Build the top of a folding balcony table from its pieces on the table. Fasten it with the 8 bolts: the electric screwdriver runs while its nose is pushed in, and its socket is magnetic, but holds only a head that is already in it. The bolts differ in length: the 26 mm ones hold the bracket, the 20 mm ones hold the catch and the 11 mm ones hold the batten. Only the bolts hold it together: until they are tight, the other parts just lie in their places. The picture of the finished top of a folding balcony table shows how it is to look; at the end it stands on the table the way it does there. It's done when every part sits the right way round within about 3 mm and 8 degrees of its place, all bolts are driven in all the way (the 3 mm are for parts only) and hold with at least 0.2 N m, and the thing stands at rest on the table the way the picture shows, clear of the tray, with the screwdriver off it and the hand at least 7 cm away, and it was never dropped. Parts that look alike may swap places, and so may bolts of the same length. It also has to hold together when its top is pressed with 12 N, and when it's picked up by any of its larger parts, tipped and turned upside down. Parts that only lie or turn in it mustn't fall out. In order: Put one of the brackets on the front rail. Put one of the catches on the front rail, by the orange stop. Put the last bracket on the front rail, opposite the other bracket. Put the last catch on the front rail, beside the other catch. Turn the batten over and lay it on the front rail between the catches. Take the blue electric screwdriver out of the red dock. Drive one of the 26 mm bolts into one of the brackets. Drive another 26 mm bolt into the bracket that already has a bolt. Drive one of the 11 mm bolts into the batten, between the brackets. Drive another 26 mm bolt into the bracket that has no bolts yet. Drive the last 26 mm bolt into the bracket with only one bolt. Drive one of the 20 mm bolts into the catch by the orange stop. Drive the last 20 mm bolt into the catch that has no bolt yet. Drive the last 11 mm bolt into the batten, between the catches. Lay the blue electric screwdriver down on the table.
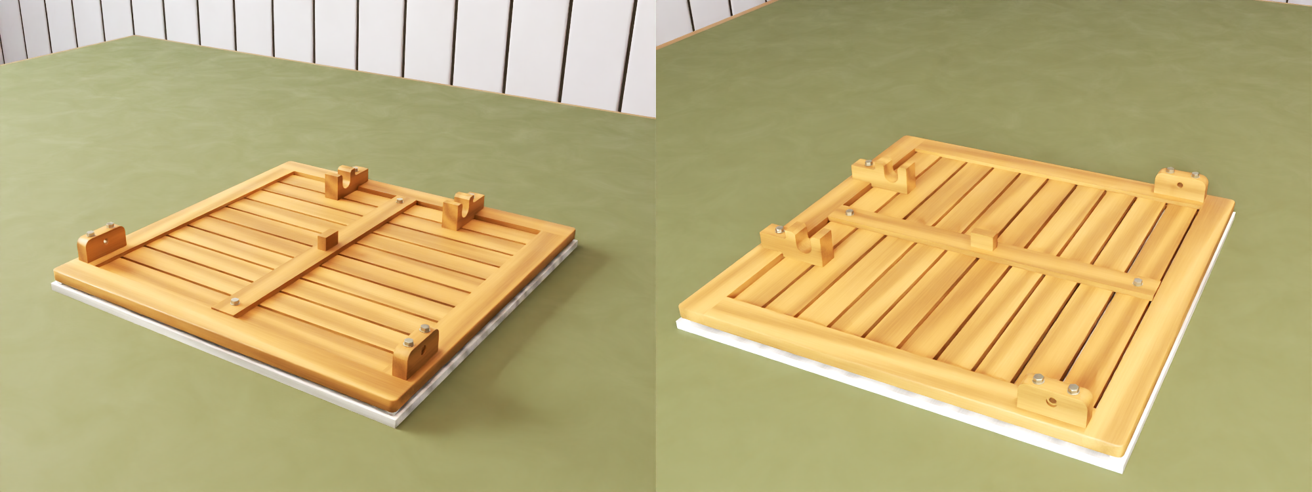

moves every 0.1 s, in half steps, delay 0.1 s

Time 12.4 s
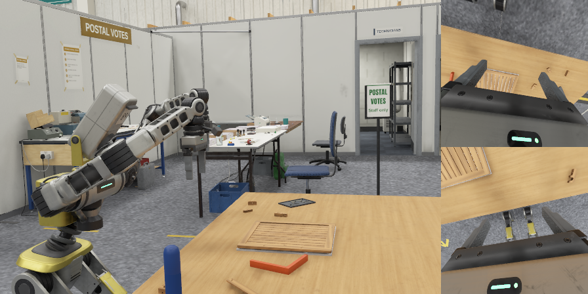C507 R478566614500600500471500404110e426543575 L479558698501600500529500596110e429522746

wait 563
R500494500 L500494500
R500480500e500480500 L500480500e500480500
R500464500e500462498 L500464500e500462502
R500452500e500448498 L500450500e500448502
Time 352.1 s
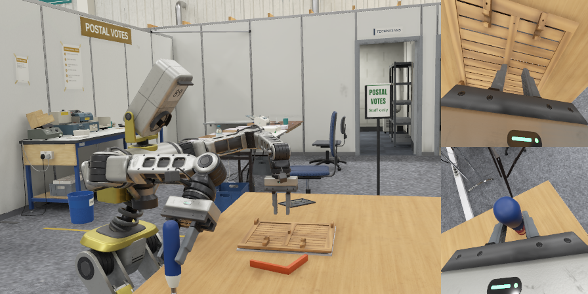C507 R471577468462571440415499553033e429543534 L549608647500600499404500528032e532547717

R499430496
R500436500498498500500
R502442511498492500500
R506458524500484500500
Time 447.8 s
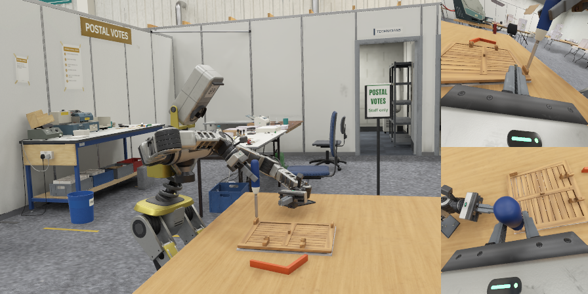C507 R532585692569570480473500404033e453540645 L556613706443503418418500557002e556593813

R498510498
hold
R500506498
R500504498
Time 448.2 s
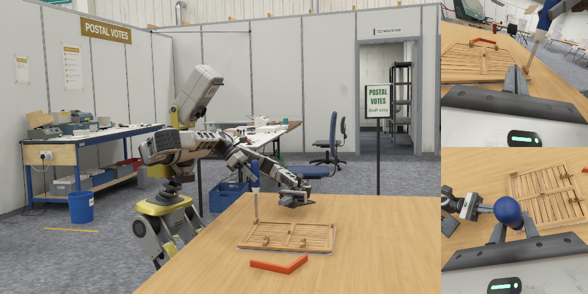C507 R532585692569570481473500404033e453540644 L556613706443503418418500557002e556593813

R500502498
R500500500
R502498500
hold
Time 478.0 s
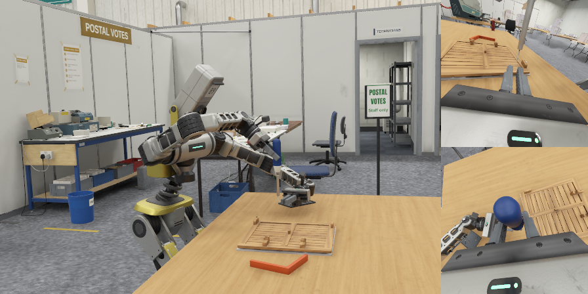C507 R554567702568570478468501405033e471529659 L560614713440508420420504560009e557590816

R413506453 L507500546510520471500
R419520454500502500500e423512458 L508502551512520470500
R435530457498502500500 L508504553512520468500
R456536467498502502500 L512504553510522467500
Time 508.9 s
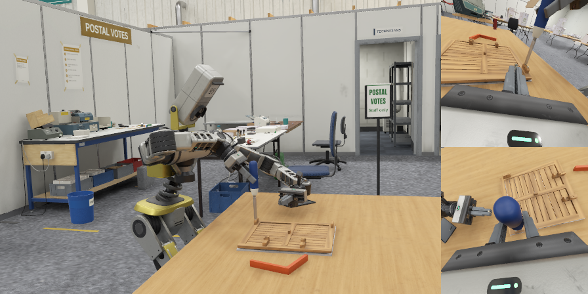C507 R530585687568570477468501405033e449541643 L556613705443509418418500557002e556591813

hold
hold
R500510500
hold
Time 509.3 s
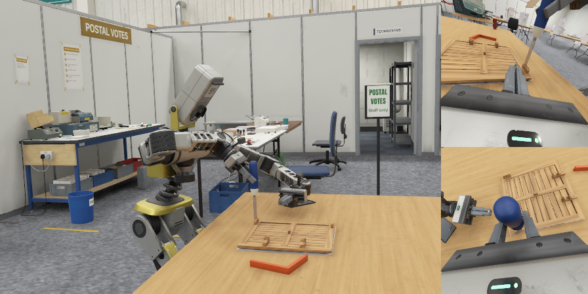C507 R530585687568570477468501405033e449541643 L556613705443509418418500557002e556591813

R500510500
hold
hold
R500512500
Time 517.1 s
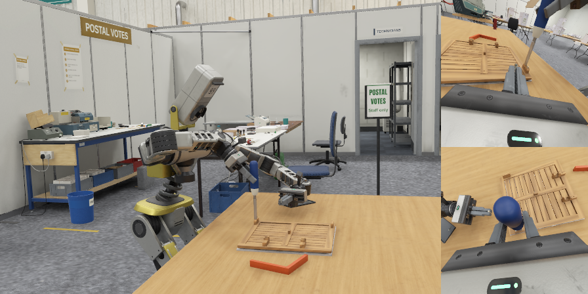C507 R531585687567570476468499405033e451540643 L556613705443509418418500557002e556591813

R510502533475500505500
R509504538471500504500 L500500500
R506506540469500504500
R507506536473500503500
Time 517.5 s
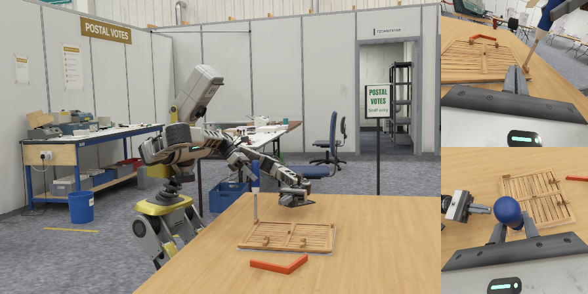C507 R532586694565568464468482407033e464536651 L556613705443509418418500557002e556591813

R507504528479500502500
R505500517487500502500
R502494511494498499500
R501488506
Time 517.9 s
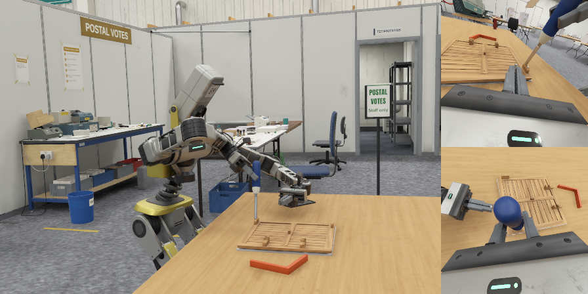C507 R534587700562563453468466412033e476533661 L556613705443509418418500557002e556591813

R499480504
R500474500500500500500
R498468498504500499500
R498470489513500496500
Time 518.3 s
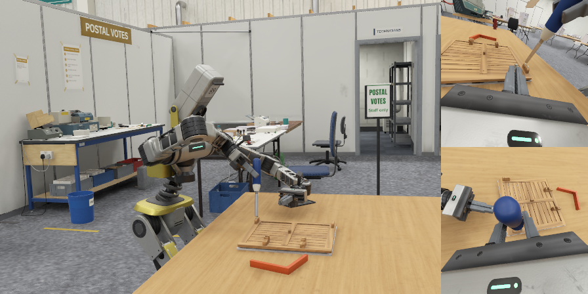C507 R534584700563562454469466411033e475531661 L556613705443509418418500557002e556591813

R498472481521498496500
R497484475529498496500
R496496471534500494500
R495504473530500494500
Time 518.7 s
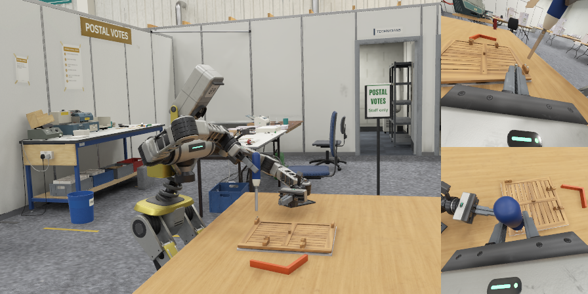C507 R534579697565567464469480407033e466532653 L556613705443509418418500557002e556591813

R496506481524498494500
R498508489515500497500
R499506494509500498500
L500500500
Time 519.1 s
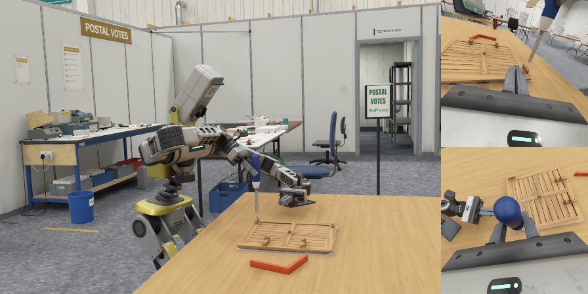C507 R533580692568570477469499405033e455539645 L556613705443509418418500557002e556591813

R498500500500500500500
hold
hold
hold
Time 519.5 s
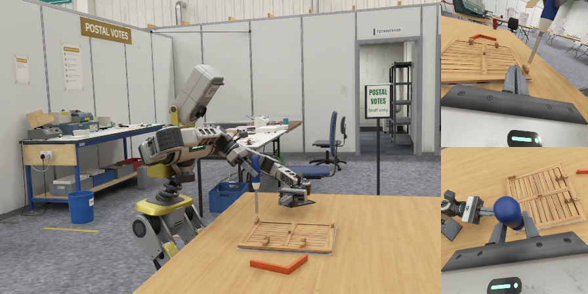C507 R533581692568570477469500405033e455539645 L556613705443509418418500557002e556591813

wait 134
R500500500
hold
R502504502
R502508502
R502510502
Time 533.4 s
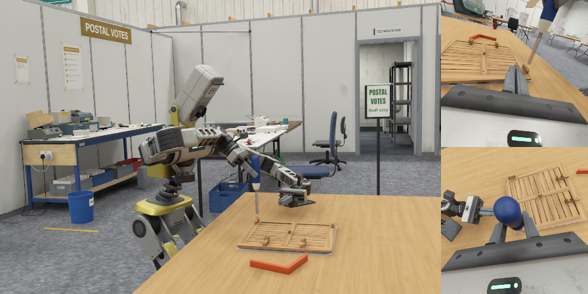C507 R533582692568570477469500405033e455539645 L556613705443509418418500557002e556591813

R500508502
R500506502
R500504502
R500502502
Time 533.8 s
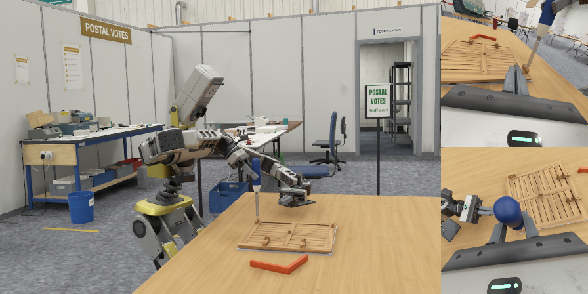C507 R533584692568570477469500405033e456540645 L556613705443509418418500557002e556591813

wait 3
R498498500
R498502500
R498506500
R496510501
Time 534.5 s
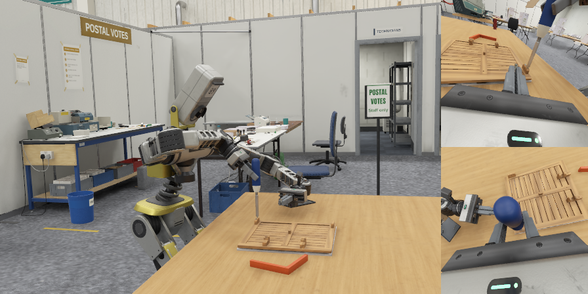C507 R533584692568570477469500405033e456541645 L556613705443509418418500557002e556591813

R496512501
R496514499
R498514500
R498514500
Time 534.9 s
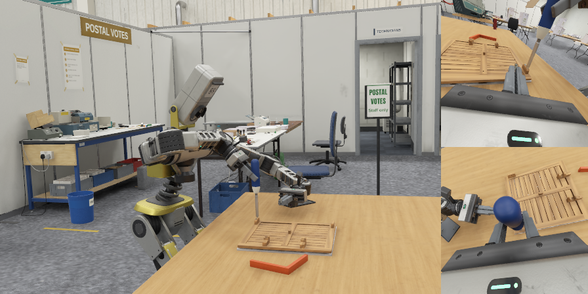C507 R532585693569569477469500405033e456541645 L556613705443509418418500557002e556591813

hold
R498510500
hold
R500512500
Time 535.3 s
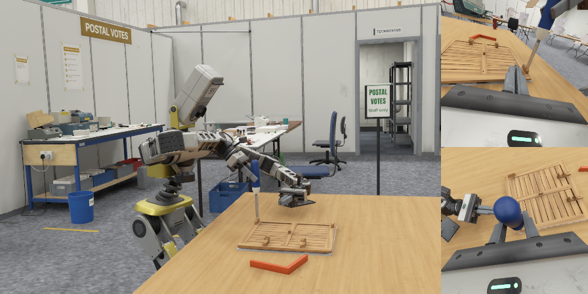C507 R532585693569569477469500405033e456542645 L556613705443509418418500557002e556591813

hold
hold
R498510500
Re498498500
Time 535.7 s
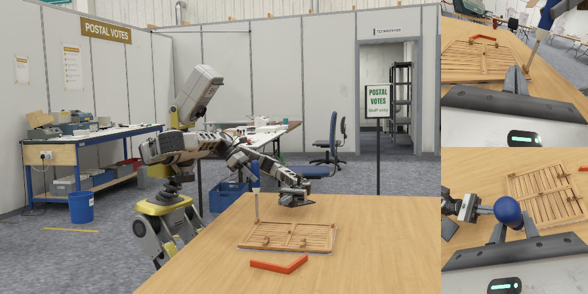C507 R533586693569569477469500405033e456542645 L556613705443509418418500557002e556591813

R498512498
hold
hold
R500510500
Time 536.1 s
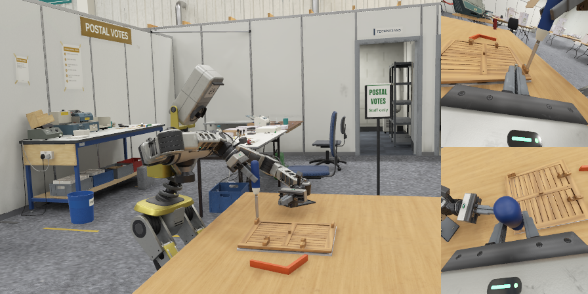C507 R532586692569569477469500405033e456541645 L556613705443509418418500557002e556592813

hold
R498510500
hold
hold
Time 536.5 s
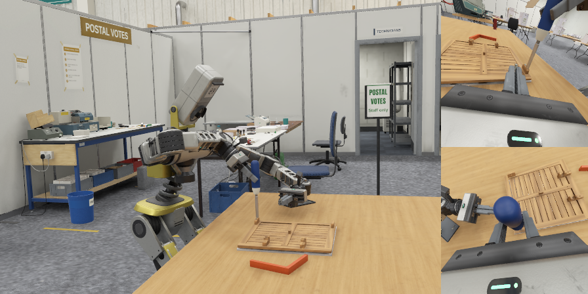C507 R532586693569569477469500405033e456541645 L556613705443509418418500557002e556592813

R500512500
hold
R498510500
hold
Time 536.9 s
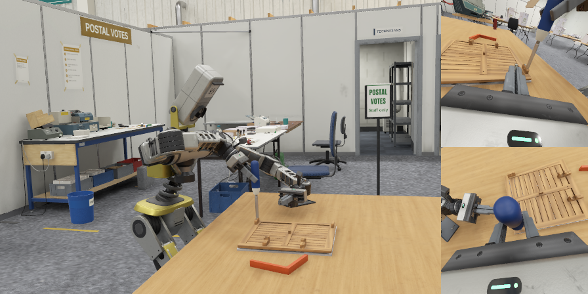C507 R532586693569569477469500405033e456541645 L556613705443509418418500557002e556592813

hold
hold
hold
hold
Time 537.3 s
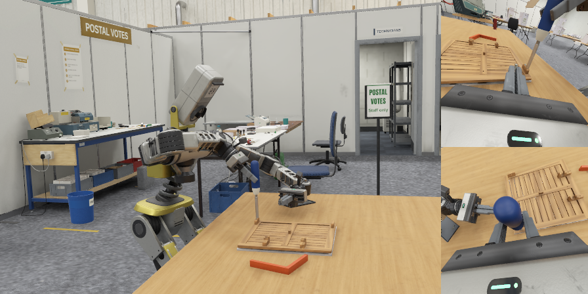C507 R532586693569569477469500405033e456541645 L556613705443509418418500557002e556592813

hold
hold
hold
hold
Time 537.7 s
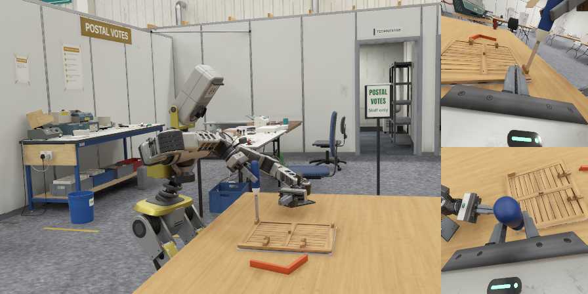C507 R532586693569569477469500405033e456541645 L556613705443509418418500557002e556592813

hold
hold
hold
hold
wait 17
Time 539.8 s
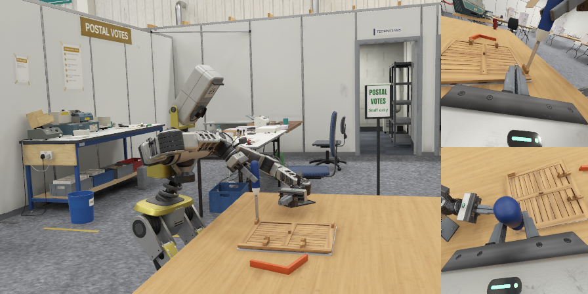C507 R532586693569569477469500405033e456541645 L556613705443509418418500557002e556592813

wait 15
R500506498
R500504498
R502502498
R508500502499500506500
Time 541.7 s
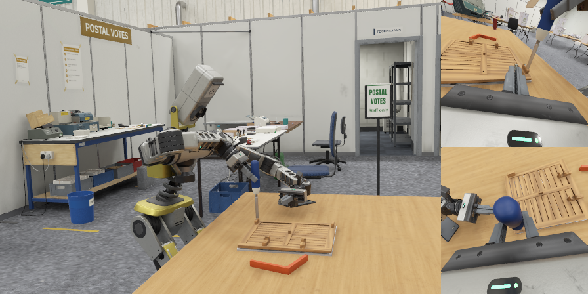C507 R532586693568569477469500405033e456541645 L556613705443509418418500557002e556592813

R514500503496500509500
R523502509493500515500
R528502512490500520500
R533504517485500524500
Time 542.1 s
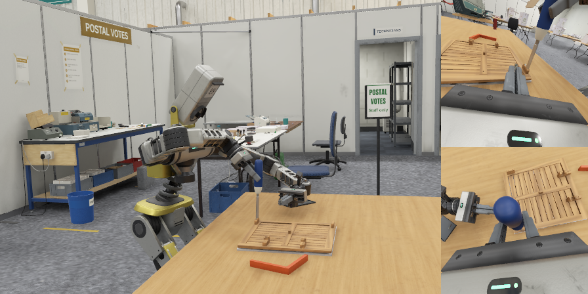C507 R537586694560576474469492405033e463538650 L556613705443509418418500557002e556592813

R533504517485500526500
R531506516487500524500
R526506513490500520500
R518502510491498513500
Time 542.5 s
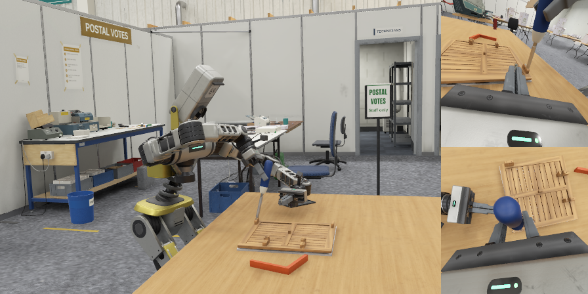C507 R543587697546582467471479407033e473535657 L556613705443509418418500557002e556592813

R511498506495498507500
R506492503
R504486501
R502478500
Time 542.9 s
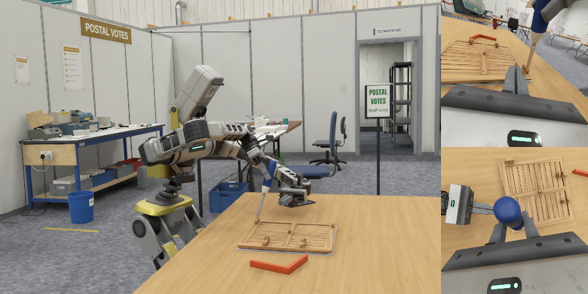C507 R545587698542584465473475407033e477534661 L556613705443509418418500557002e556592813

R502468502500500498500
R509456506503502493500
R517448507507502485500
R530440514510502478500
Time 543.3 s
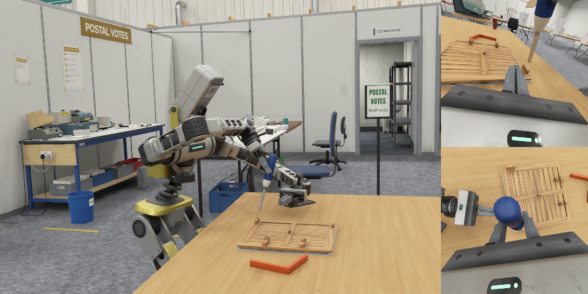C507 R547580699545583466472477407033e477532662 L556613705443509418418500557002e556592813

R537440517513500474500
R542448523514500472500
R543462519514502470500
R533480517511500476500
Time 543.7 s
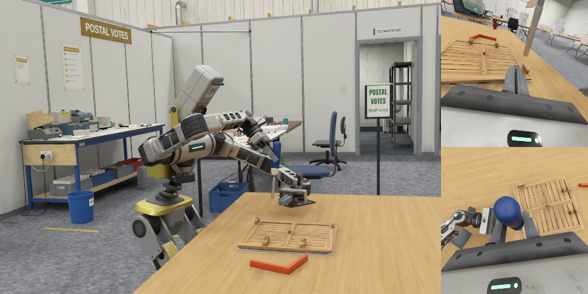C507 R555568703560575473468492406033e476530662 L556613705443509418418500557002e556592813

R520492512507500485500
R509500506503500493500
R504504503
R500502500500500498500
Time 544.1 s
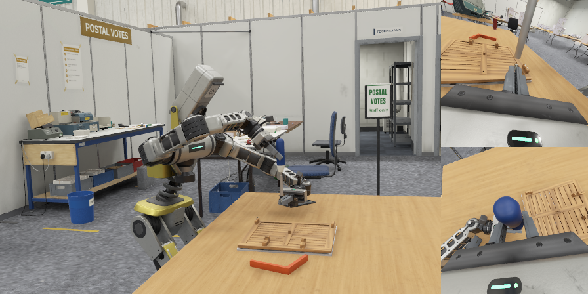C507 R559567705567570477467500406033e476532662 L556613705443509418418500557002e556592813

hold
hold
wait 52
R498502500
R496504499
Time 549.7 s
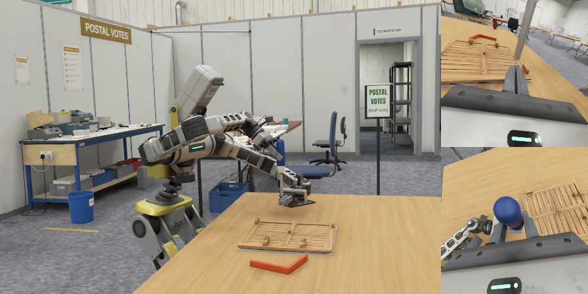C507 R559567705568570477467500406033e476532662 L556613705443509418418500557002e556592813

R496506499
R496506499
R496506501
R496508501
